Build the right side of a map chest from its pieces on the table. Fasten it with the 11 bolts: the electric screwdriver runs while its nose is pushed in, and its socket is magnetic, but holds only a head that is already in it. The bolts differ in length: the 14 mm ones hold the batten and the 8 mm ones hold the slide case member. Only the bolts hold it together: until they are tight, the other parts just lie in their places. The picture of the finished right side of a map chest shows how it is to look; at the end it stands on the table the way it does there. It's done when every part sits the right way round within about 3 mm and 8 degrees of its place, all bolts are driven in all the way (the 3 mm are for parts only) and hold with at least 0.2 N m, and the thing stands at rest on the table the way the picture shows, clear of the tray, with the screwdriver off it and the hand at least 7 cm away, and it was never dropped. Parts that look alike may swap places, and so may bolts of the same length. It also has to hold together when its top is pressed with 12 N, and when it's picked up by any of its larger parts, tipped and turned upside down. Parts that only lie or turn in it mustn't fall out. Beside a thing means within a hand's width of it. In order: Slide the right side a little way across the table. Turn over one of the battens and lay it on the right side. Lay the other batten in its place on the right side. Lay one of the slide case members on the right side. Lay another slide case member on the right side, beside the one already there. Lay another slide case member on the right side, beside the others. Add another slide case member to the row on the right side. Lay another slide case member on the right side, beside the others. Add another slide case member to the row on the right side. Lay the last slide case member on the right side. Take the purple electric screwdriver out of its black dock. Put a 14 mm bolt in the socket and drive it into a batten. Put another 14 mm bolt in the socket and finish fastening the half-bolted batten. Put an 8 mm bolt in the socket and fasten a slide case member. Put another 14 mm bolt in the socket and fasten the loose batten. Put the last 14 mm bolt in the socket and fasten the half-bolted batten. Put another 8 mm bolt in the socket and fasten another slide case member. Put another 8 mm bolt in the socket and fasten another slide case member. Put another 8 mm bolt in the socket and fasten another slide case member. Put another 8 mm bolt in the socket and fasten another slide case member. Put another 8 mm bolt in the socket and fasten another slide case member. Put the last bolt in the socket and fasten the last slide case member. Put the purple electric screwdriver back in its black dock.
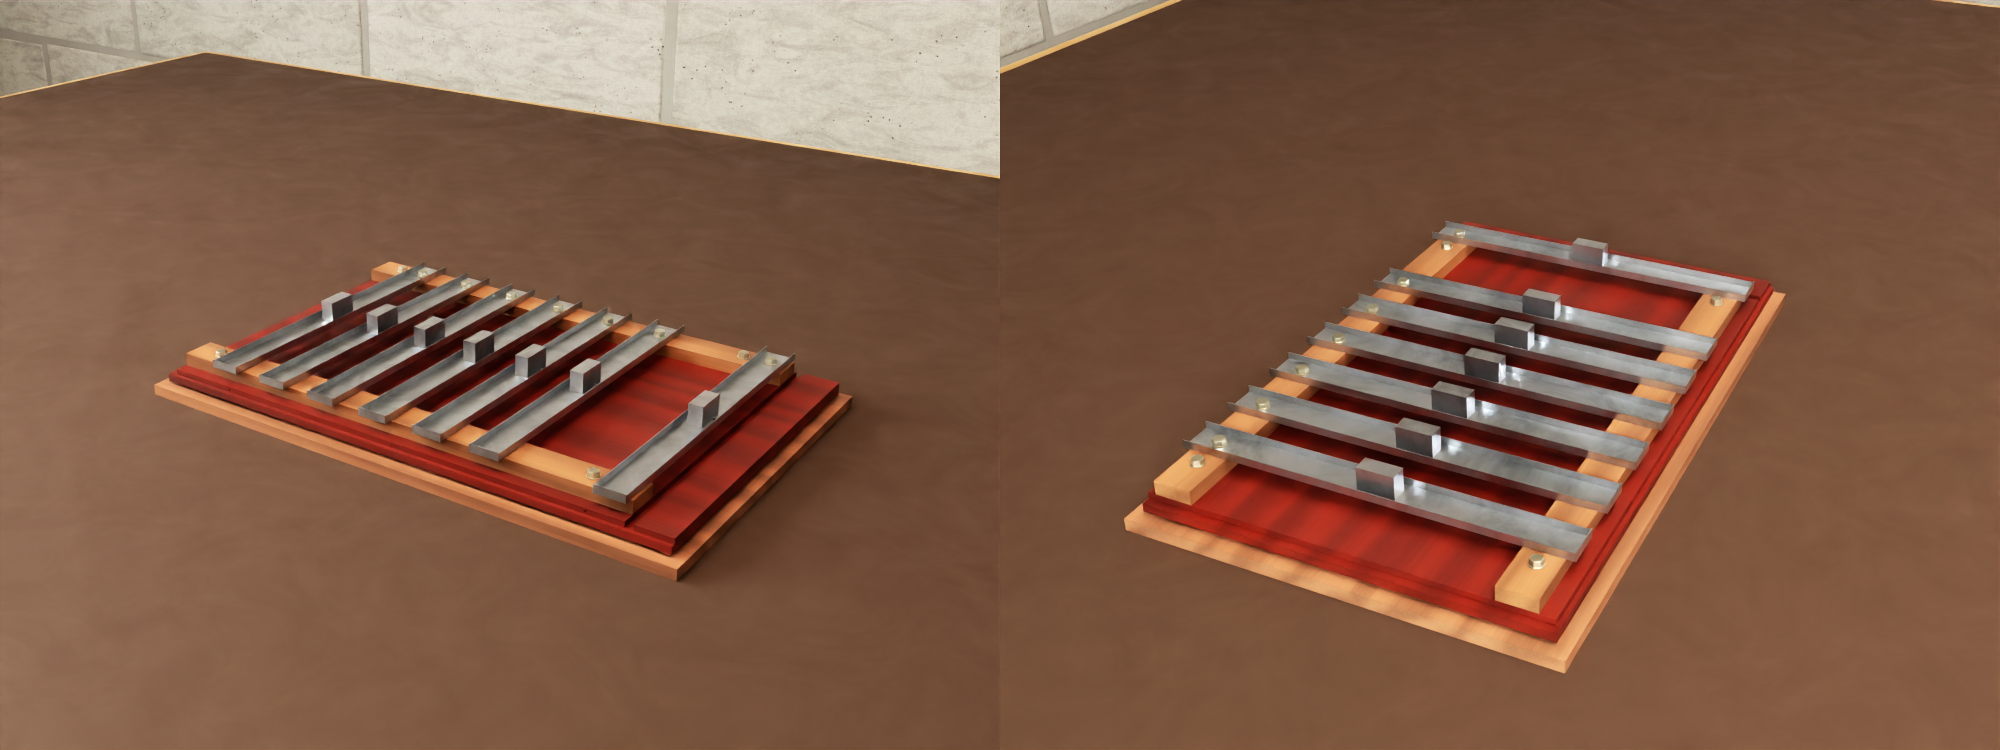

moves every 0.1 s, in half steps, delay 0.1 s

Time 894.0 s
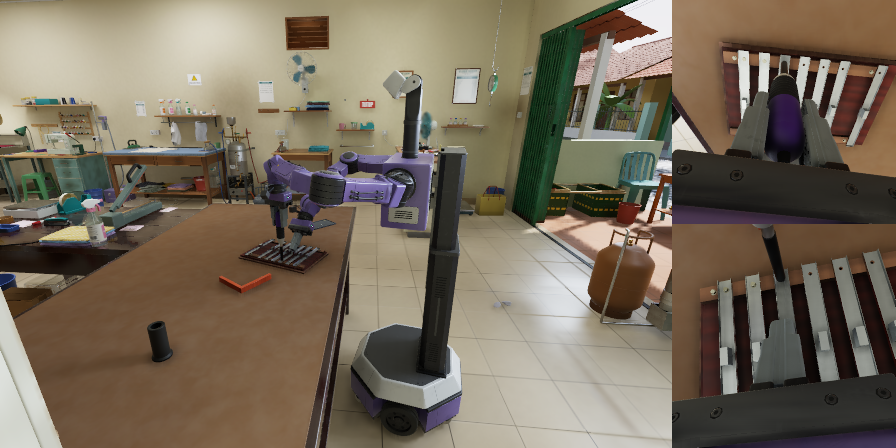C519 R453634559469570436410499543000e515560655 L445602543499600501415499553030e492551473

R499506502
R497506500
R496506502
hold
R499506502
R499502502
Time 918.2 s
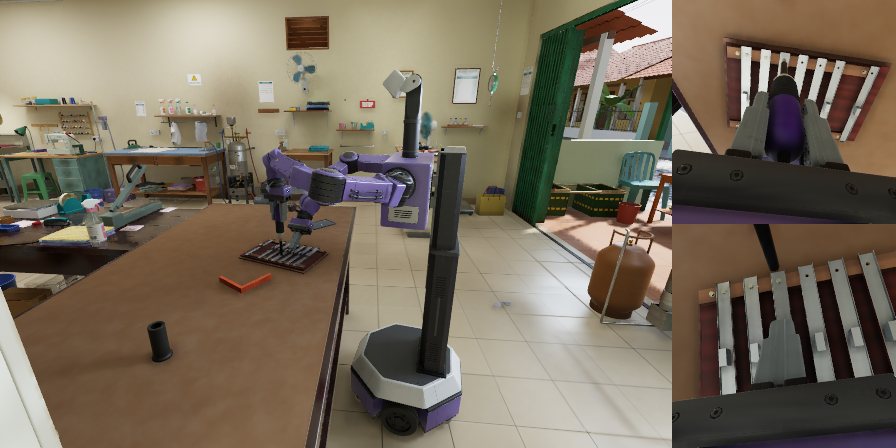C519 R452632560469571437410499544000e515559655 L445595543500600501413499549030e492549473

R518468576518542486500
R524484604524560481500e533350467
R527498626528572473500e540362460
R531504639529580469500
R533508645525582464514
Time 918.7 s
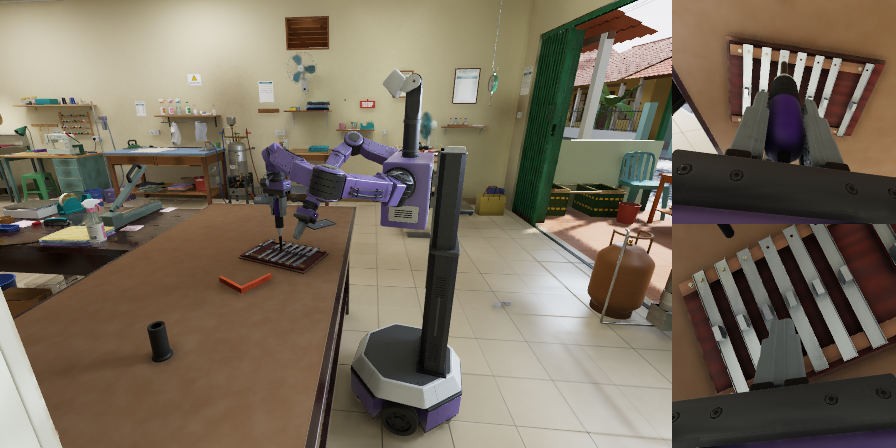C519 R456627575460581457428501569000e520534652 L445591542500600501413499549030e492547474

R536510645522582461500
R539512645516582459500
R544512641513582457500
R546510638508582456500e518492539
R549512635504582455500
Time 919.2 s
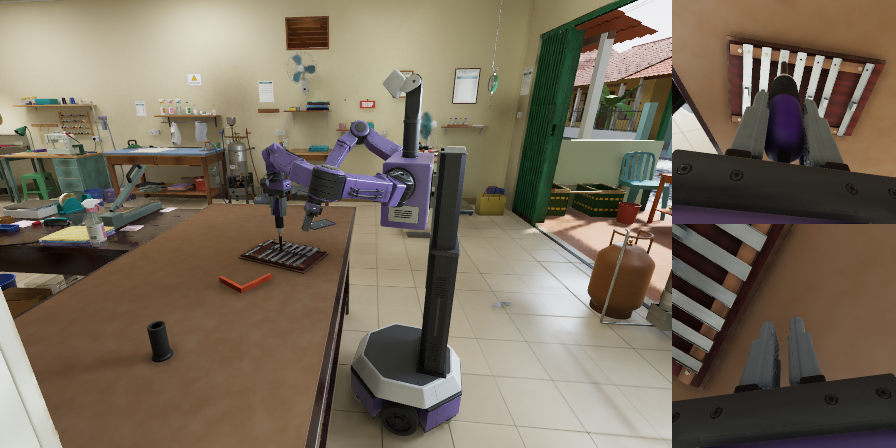C519 R463628605470595492479502598014e526523654 L445591543500600501413499549030e492547474

R548512632497582455500
R548514632491582456500
R549516630486582459500
R549516625482580461500
R548516619478580463500e537532581
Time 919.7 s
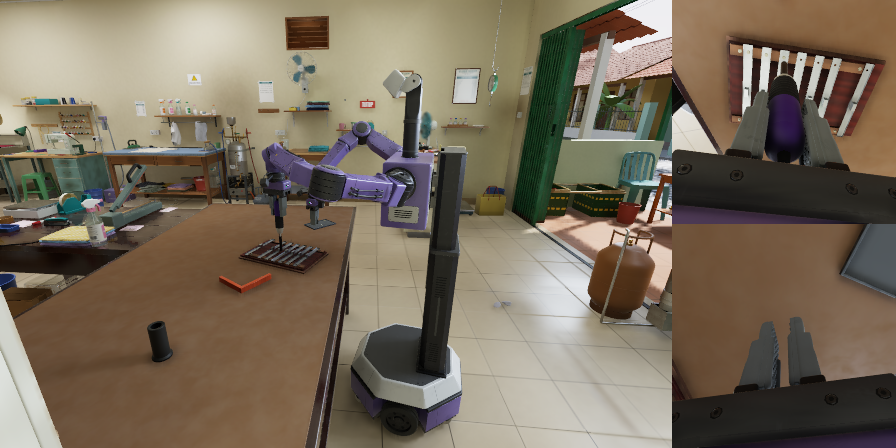C519 R473631632499600498538502592014e531526667 L445591542500600501413499549030e492547473

R546516612475578466500
R539522597475568473500
R532528577478554479500
R523532552485538486500
R513530530
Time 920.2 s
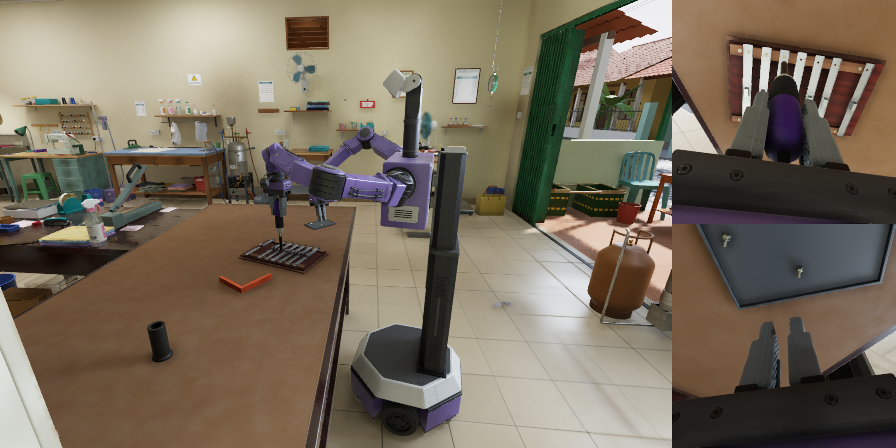C519 R481634655515596476580502559014e539533684 L445591543500600501413499549030e492547473

R506524512497510498500
R500516503
R500508500500500500500
hold
hold
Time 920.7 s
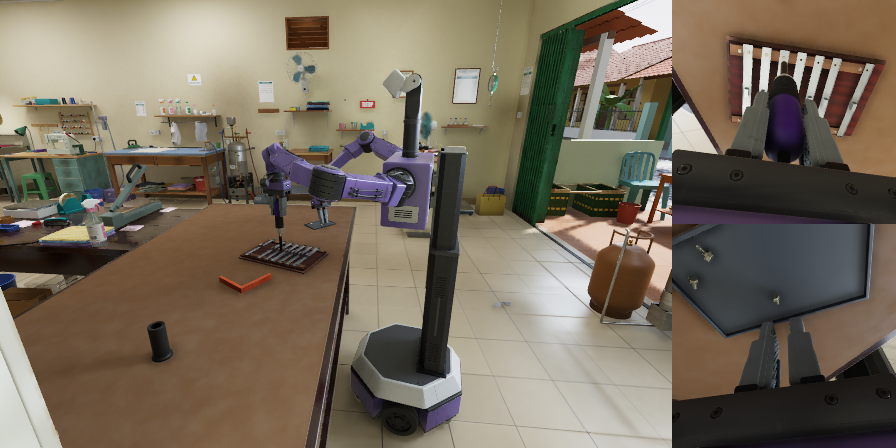C519 R483639658516594471586501551014e540537686 L445591542500600501413499549030e492547473

hold
hold
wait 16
R502500501500500500495
R500500503
R495502506
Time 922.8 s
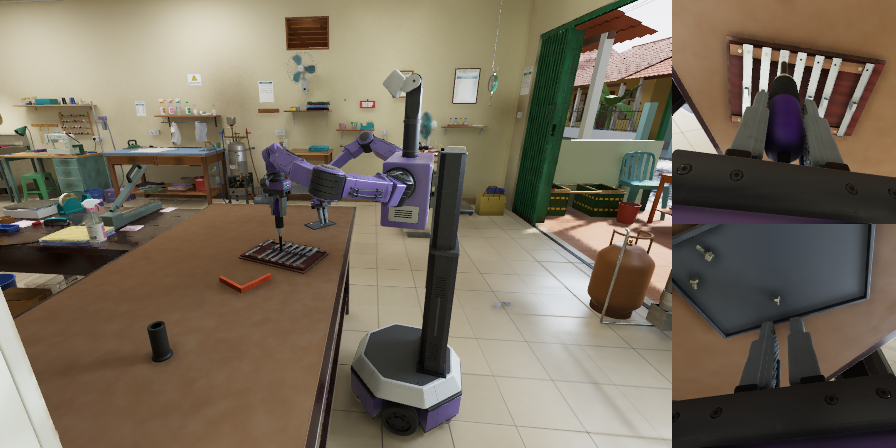C519 R483639658516595472586501552008e539537686 L445591542500600501413499549030e492547473

R493504510500502500500
R492506511
R492506511
R495508506
R498510503
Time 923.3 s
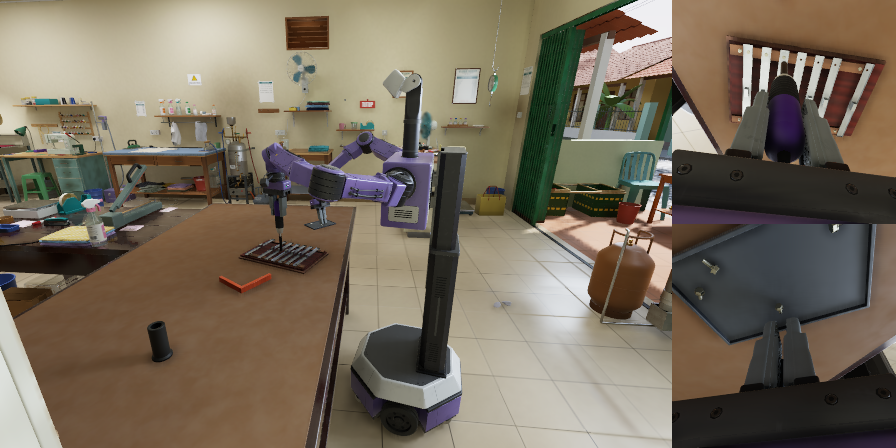C519 R482640660516595472586501551008e539539686 L445591542500600501413499549030e492547473

R502512501
R502512501
R502512501
R502512501
hold
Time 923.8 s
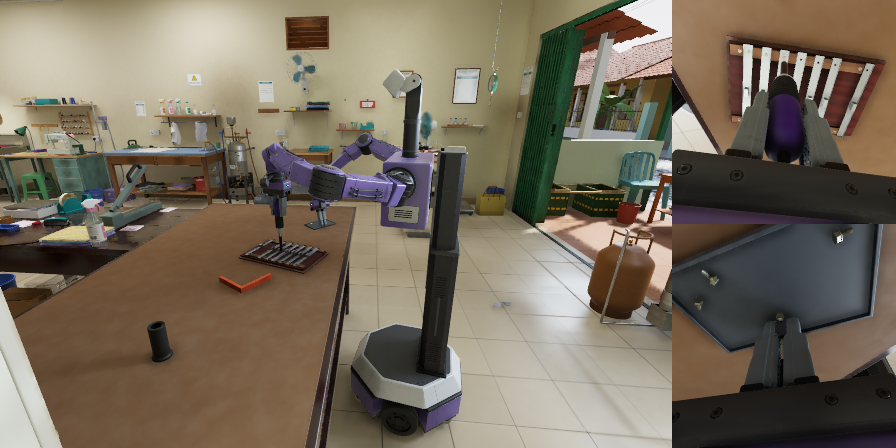C519 R481643661516595472586501551008e538540686 L445591542500600501413499549030e492547473

R500500500
hold
hold
hold
hold
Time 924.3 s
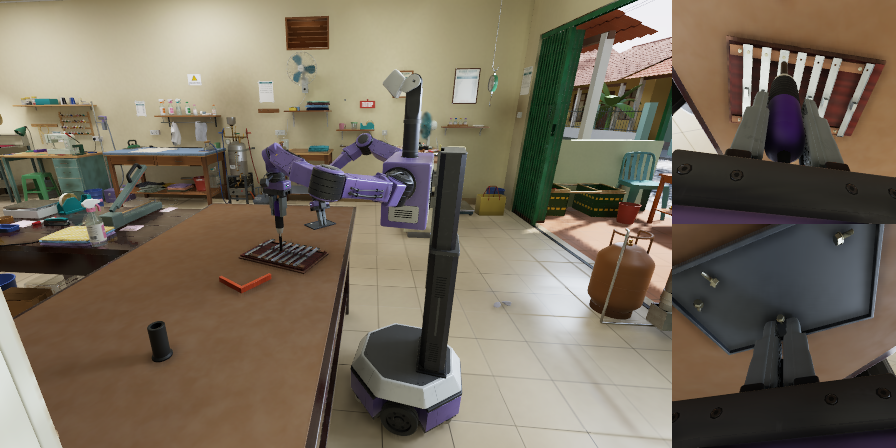C519 R481643661516595472586501551008e538540686 L445591542500600501413499549030e492547473

hold
R502500501500500500503
R502500501500500500503
R502500501500500500497
R500500503
hold
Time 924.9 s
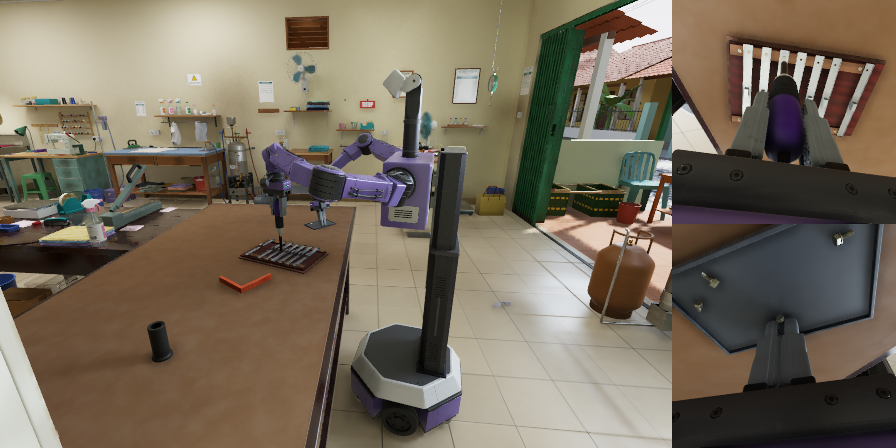C519 R481643661516595472586501551005e538540686 L445591542500600501413499549030e492547473

R498500503
R498500503500500500495
hold
hold
hold
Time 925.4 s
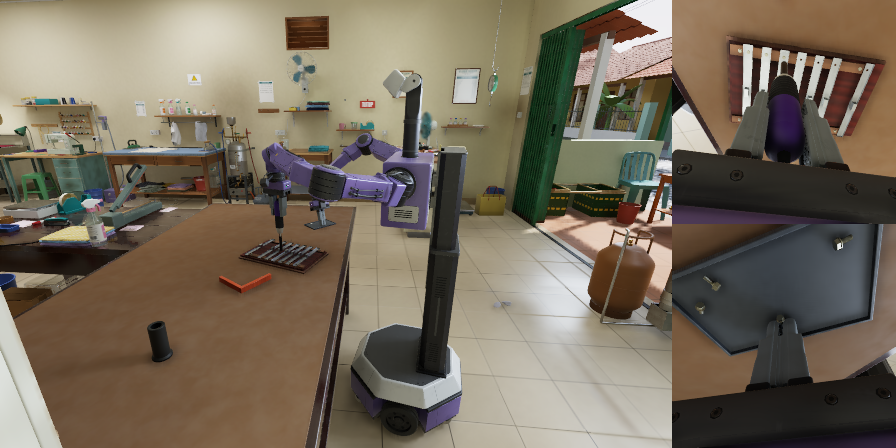C519 R481643661516595472586501551002e538541686 L445591542500600501413499549030e492547473

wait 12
R500496500 L502496507
R500488500 L506496519503500500500
R502476501502496501500 L513494542504498498500
R502466504503488502500 L521490571508498496500
R501462506507472508500 L528488599511496496500
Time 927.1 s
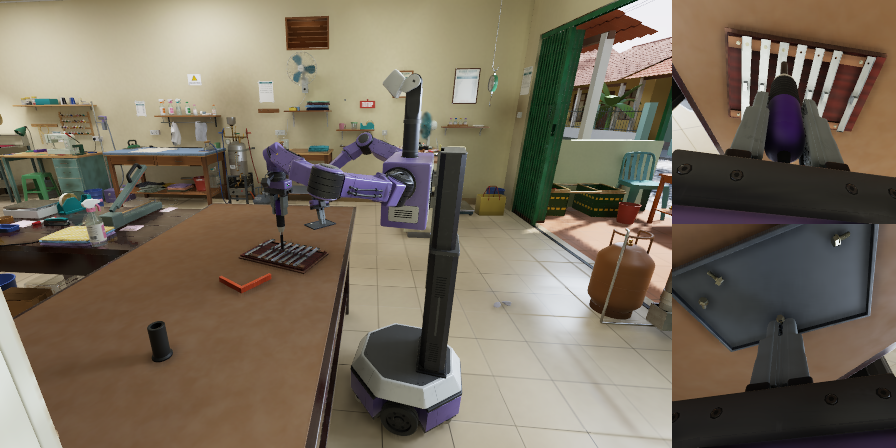C519 R481640662516595473585501553002e539539686 L447591548501600503412499548030e490546476

R499464512512454511500 L534488621514496495500e466486562
R496472515517436518500 L535488632515494494500
R495482516519422522500 L535488637515496494500
R494486518519416527500 L533486635516496492500e467490580
R491490518517412530500 L533488635516496495500
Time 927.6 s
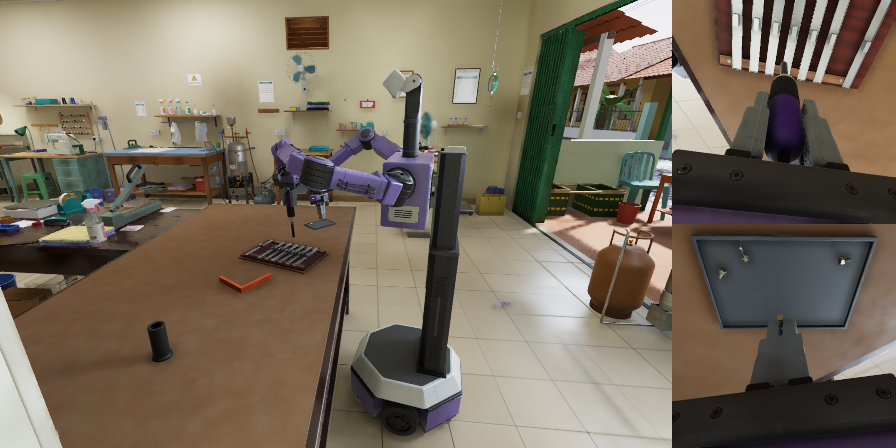C519 R480634664513598488558502581002e540533685 L453589572505599512411499546030e484543488

R491490518513412532500 L536488638516494495500
R489490514509412532500 L538486639516494495500e480496590
R489490512505412534500e543492525 L539486640518494493500
R490492507500412533500 L536486638518494493500
R491492506495412534500 L535490637516494495500
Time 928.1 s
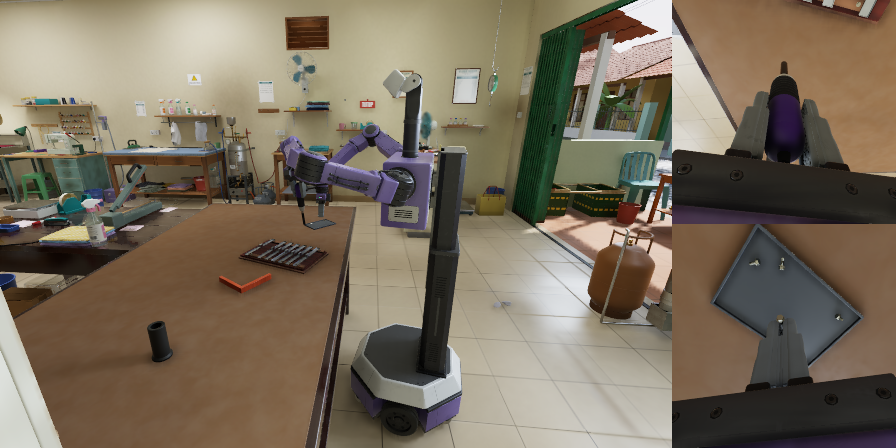C519 R478632668493600498497502600002e546529687 L460587601509597523409498542030e479541507

R492492504490412533500 L535492637516494495500e496506598
R493490502486412532500 L536494638516496495500
R496492502483412530500 L535494639518496496500
R496492499478412526500 L533498633516496495500e514516598
R497494500475412523500 L529502620515494496500
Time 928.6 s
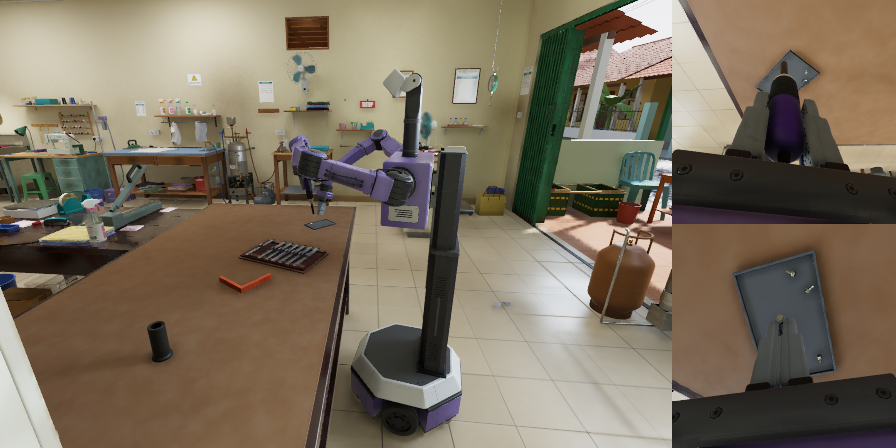C519 R476631669477595479437501577002e558536698 L467586630512593534408497539030e478542528

R498494499474418521500 L526508598512494497500
R500494500477430518500 L521516571510496497500
R501494498483446512500 L515518546
R501496498490466507500 L508518526
R501498498495480504500 L503512512
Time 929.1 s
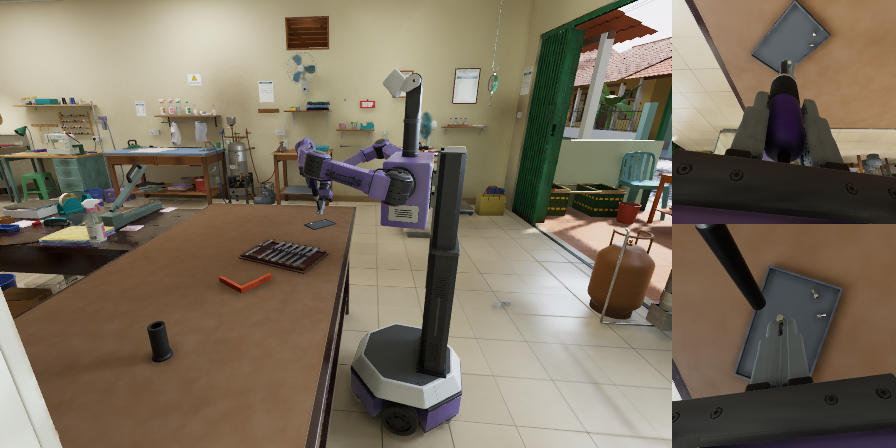C519 R476630669483587454406500535002e562548703 L472589648513591540407497536030e482545543

R501500498 L502506504502500501500
hold
hold
hold
hold
hold
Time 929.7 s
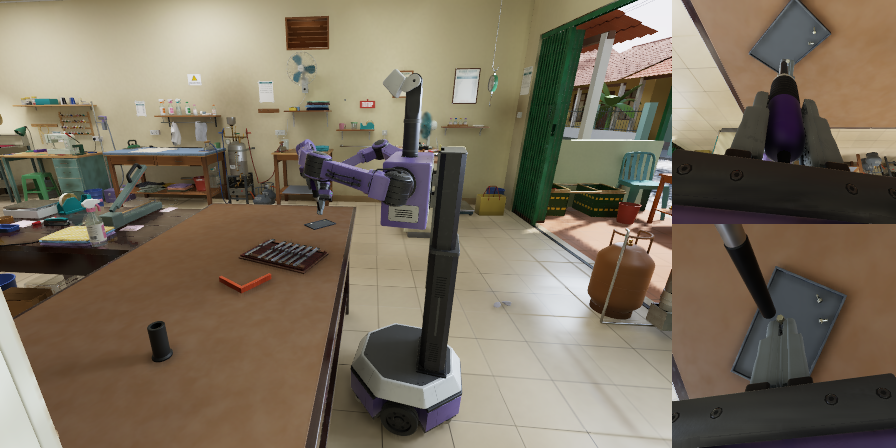C519 R476630669485586451405500530002e561549703 L472590649512590541407496536030e482546545

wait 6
L497500500
L493506502
L492512504
L494514505
R500498500 L498512506
L501512506
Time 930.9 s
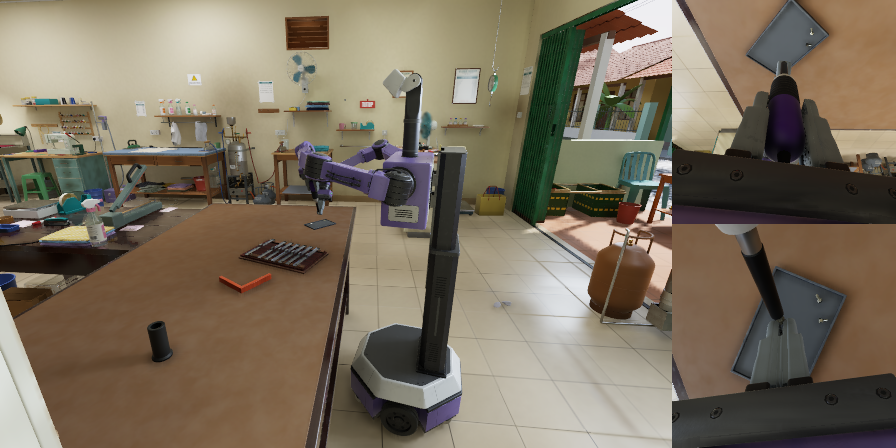C519 R476630669485586451405500530002e561549703 L471592649512590541407496536030e482547545

L504508505
L502506504
hold
hold
hold
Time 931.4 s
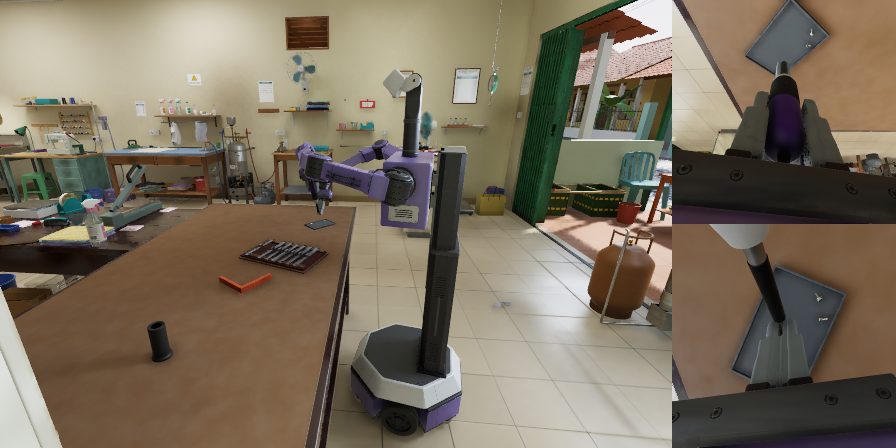C519 R476630669485586452405500530002e561549703 L471594650512591541407496536030e483547547

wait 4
L499502502
hold
L498500503
hold
hold
hold
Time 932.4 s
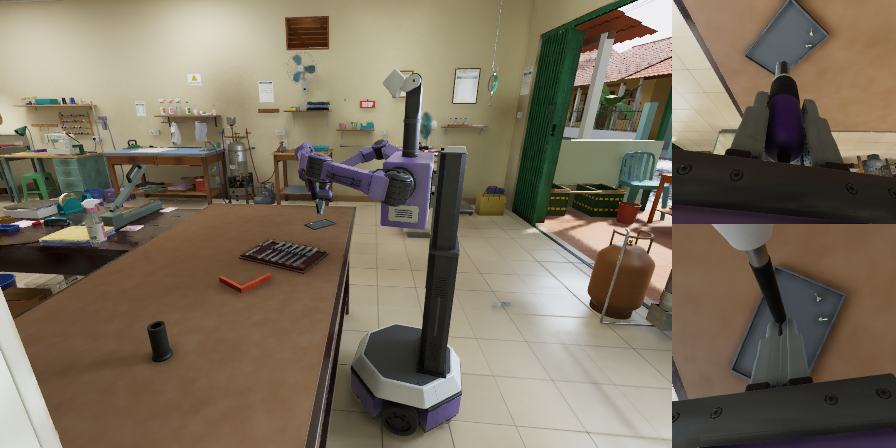C519 R476630669485586452405500530002e561549703 L470594651513591540407497536030e483548547

Le497510498
L503502500
hold
hold
hold
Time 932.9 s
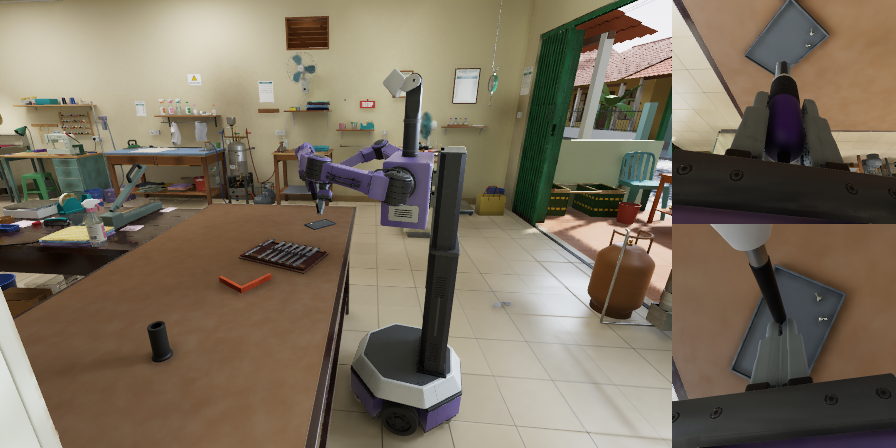C519 R476630669485586452405500530002e561549703 L471594651512591541407496536030e482549547

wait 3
L500500500503502500500
L500500500504512505500
L500500500506526512500
L502500501507538518500
L502500501508542519500
L502500501506532515500
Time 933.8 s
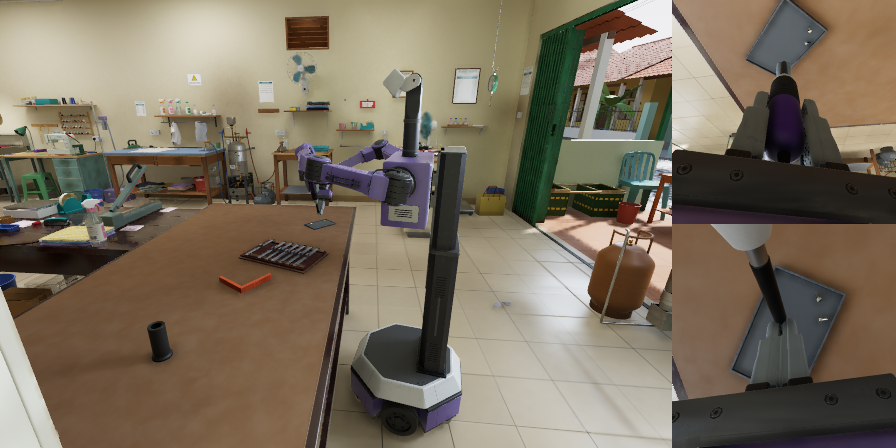C519 R476630669485586452405500530002e561549703 L471594650512590541412491547030e482550547

L502500501504518508500
hold
hold
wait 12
R501496498499500502515
R500498497499500502510
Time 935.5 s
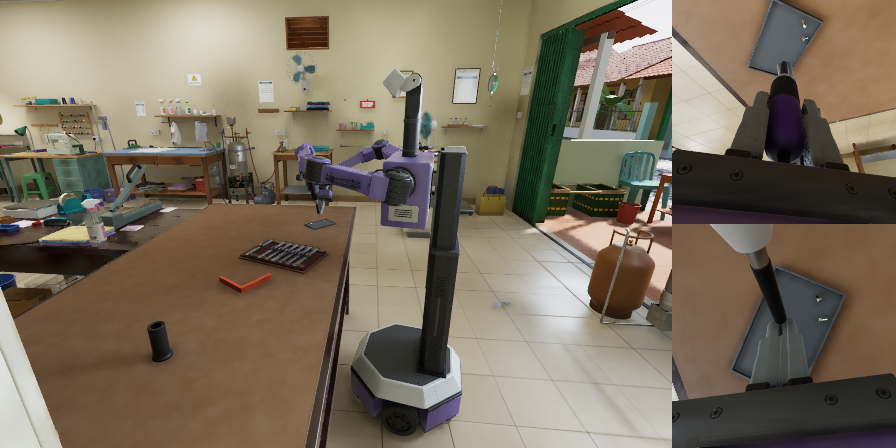C519 R476630669485586452405500530002e561549703 L471594650513590541420485559030e482550547

hold
R500498497500500500500
hold
hold
L500496497
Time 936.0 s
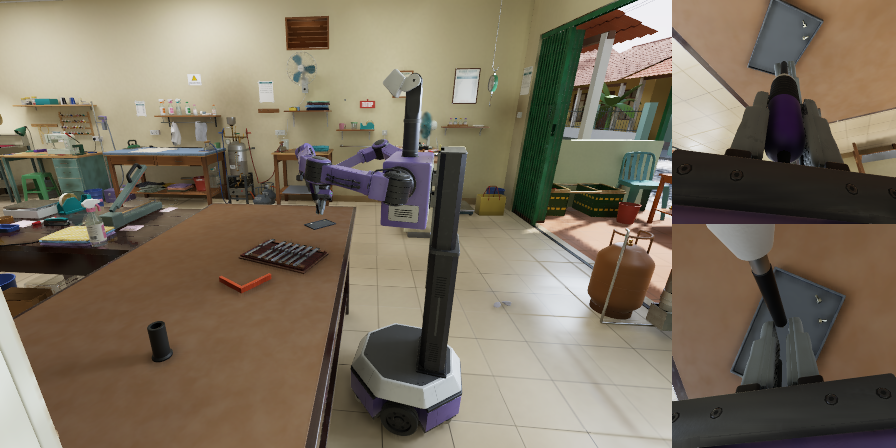C519 R475630669484586452405499530012e561549703 L471594651513590541420484559030e482550547

L500494497
L499488494
R502500501 L497482488
R502502501 L495474476500500500500
R499502492 L488474456497500500500e488488466
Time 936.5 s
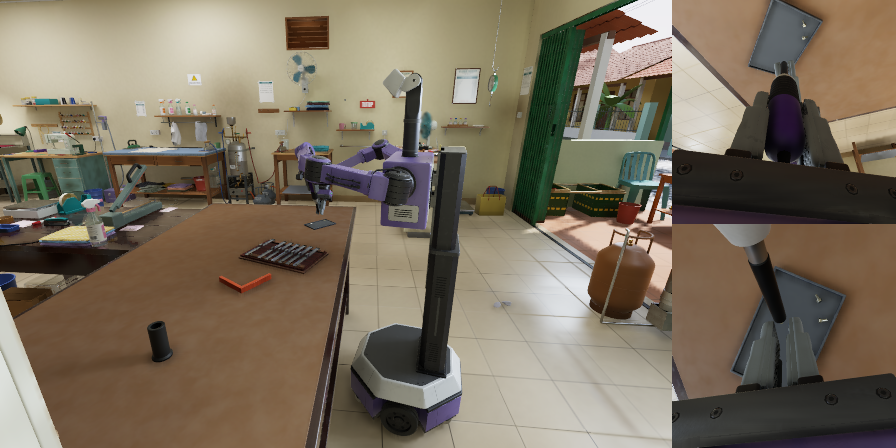C519 R476630669484586452405499530012e561549703 L470593650513590541420484558030e482550546

R495502474497502500500 L481476433493498502500
R485500441496502502500 L470482407490498503500
R476498409493504502500 L461490383486498505500e479484412
R468494380493504502500 L458498370485498504500
R461490363492506504488 L459502366484496505500
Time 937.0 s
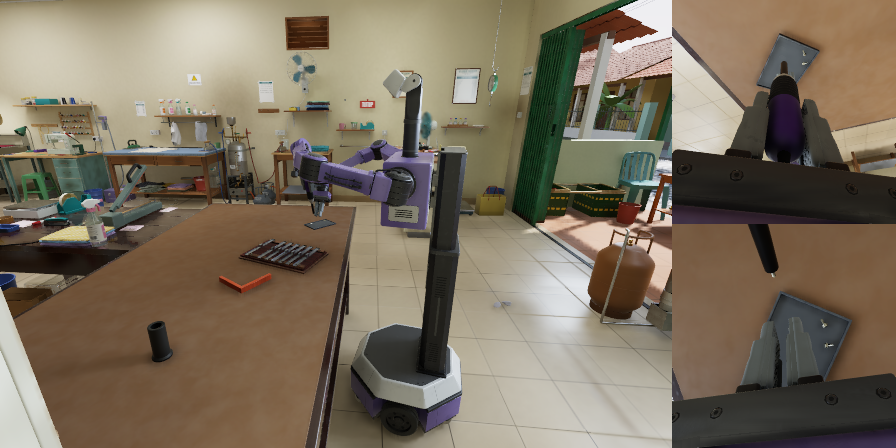C519 R473630659483585450405500531012e558549702 L465589633510593536420486558030e479546534

R457488355492506504500e432490464 L459504369484496505500e492492404
R455490353489506504500 L457506367484496505500
R455492353489506504500 L457504367485496504500
R454494352489506504500e423498442 L455506368485496504500e509498412
R454494352491506506500 L456506366483496502500
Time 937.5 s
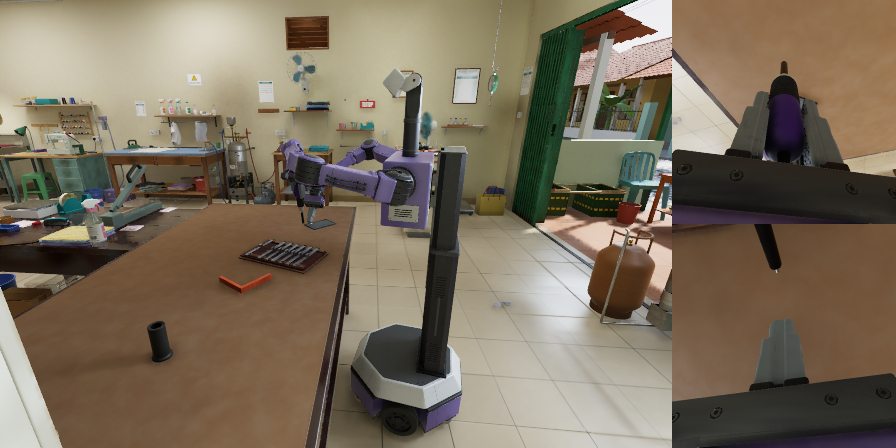C519 R464628629479581445406500535000e545548694 L456590605506597526419490557030e477544514

R455492353491506506500 L457508365482496504500
R457492355491506506500 L457504365482496504500e519500419
R459494356491506506500 L459506366482496504500
R459496356491506506500 L457504367483494502500
R457496357491506506500e438508406 L456506366483494502500e525508431
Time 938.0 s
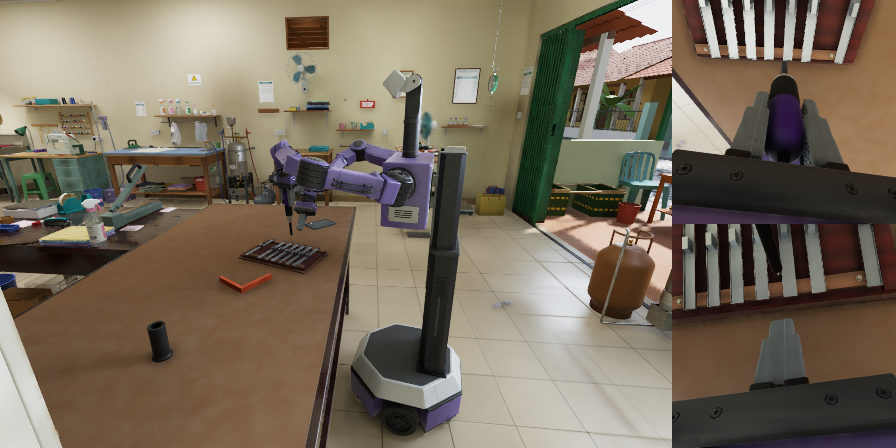C519 R455627598475577441408500539000e529548679 L448592577503599514417494556030e481544496

R458498360491506506500 L457508372485494504500
R457498365491506506500 L459512379485496504500
R462504381491506506500 L466518399488496503500
R470512404 L477524425489498502500
R480518437495504504500 L488528453
